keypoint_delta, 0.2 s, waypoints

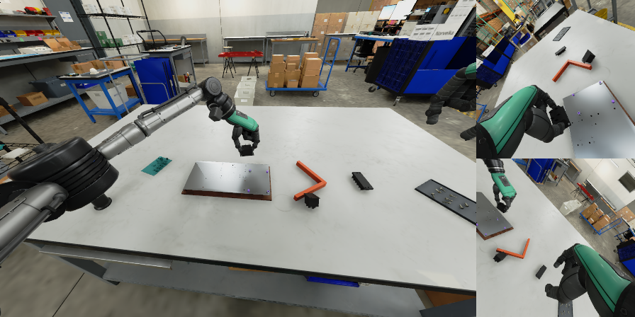R 372 142 254, 0 100 0, -15 0 99, 24, tips 15 20 124, 15 74 125, 7 44 74, -10 40 66, -21 40 59. L 19 324 446, 0 100 1, -100 0 -10, 14, tips 15 -27 124, 15 -67 125, 7 -45 63, -10 -43 56, -22 -42 51. Base. Head 6 25. Camera 432, -2 64 77, 100 3 0

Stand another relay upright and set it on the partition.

R501500500497501505498501496t500500500i500500500m500500499r500500500l499500499 L477538512514500505486500496t501485496i502514496m500500501r500500500l501501501 B500500500
